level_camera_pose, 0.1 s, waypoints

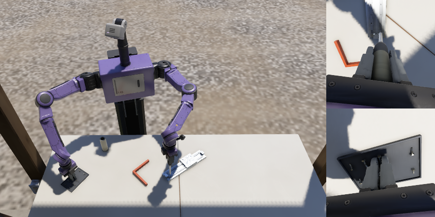R -584 1470 908, 7 100 -5, 63 0 77, 8. L 19 1284 907, 1 100 0, 42 0 -91, 29. Base. Camera 1486, -1 70 72, 100 2 0
R354867477507600495563500577008 L505821477501600500542500409029 B500500500

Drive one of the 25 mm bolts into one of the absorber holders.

R354868477507600495563500577000 L505821477501600500544500410000 B500500501
